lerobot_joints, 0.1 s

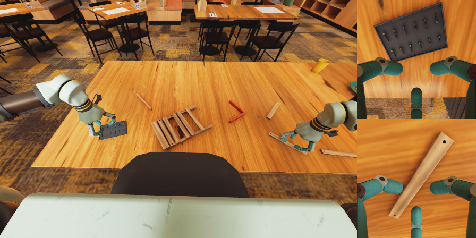R joints 68 83 -89 90 -117 82 24, 374 -569 29, 0 0 -100, -77 63 0, 45, tips 0 -31 133, 26 15 132, -26 15 133. L joints 85 71 -96 116 -126 97 -44, 403 376 94, 0 0 -100, 49 -87 0, 45, tips 0 31 133, 26 -15 132, -27 -15 133. Torso joints 331. Base. Camera 98 1 596, 59 1 -81, 2 -100 0
{"right_j1.pos": 67.8, "right_j2.pos": 82.8, "right_j3.pos": -88.7, "right_j4.pos": 90.4, "right_j5.pos": -116.5, "right_j6.pos": 82.0, "right_j7.pos": 23.8, "right_grip.pos": 32, "right_thumb_x.pos": 0.0, "right_thumb_y.pos": -30.9, "right_thumb_z.pos": 132.6, "right_index_x.pos": 26.3, "right_index_y.pos": 15.4, "right_index_z.pos": 132.4, "right_middle_x.pos": -26.4, "right_middle_y.pos": 15.3, "right_middle_z.pos": 132.6, "left_j1.pos": 84.6, "left_j2.pos": 70.9, "left_j3.pos": -95.6, "left_j4.pos": 115.9, "left_j5.pos": -125.8, "left_j6.pos": 97.1, "left_j7.pos": -44.3, "left_grip.pos": 32, "left_thumb_x.pos": 0.0, "left_thumb_y.pos": 30.7, "left_thumb_z.pos": 132.8, "left_index_x.pos": 26.4, "left_index_y.pos": -15.4, "left_index_z.pos": 132.4, "left_middle_x.pos": -26.9, "left_middle_y.pos": -15.3, "left_middle_z.pos": 132.7, "t1.pos": 330.6, "forward.pos": 0.0, "left.pos": 0.0, "turn_left.pos": 0.0}

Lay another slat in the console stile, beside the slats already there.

{"right_j1.pos": 65.6, "right_j2.pos": 81.7, "right_j3.pos": -89.2, "right_j4.pos": 89.6, "right_j5.pos": -115.7, "right_j6.pos": 78.6, "right_j7.pos": 25.6, "right_grip.pos": 32, "right_thumb_x.pos": 0.0, "right_thumb_y.pos": -30.8, "right_thumb_z.pos": 132.6, "right_index_x.pos": 26.4, "right_index_y.pos": 15.5, "right_index_z.pos": 132.8, "right_middle_x.pos": -26.6, "right_middle_y.pos": 15.5, "right_middle_z.pos": 132.7, "left_j1.pos": 84.6, "left_j2.pos": 70.9, "left_j3.pos": -95.6, "left_j4.pos": 116.0, "left_j5.pos": -125.8, "left_j6.pos": 97.2, "left_j7.pos": -44.3, "left_grip.pos": 32, "left_thumb_x.pos": 0.0, "left_thumb_y.pos": 30.6, "left_thumb_z.pos": 132.8, "left_index_x.pos": 26.5, "left_index_y.pos": -15.5, "left_index_z.pos": 132.3, "left_middle_x.pos": -26.4, "left_middle_y.pos": -15.0, "left_middle_z.pos": 132.6, "t1.pos": 330.5, "forward.pos": 0.0, "left.pos": 0.0, "turn_left.pos": 0.0}
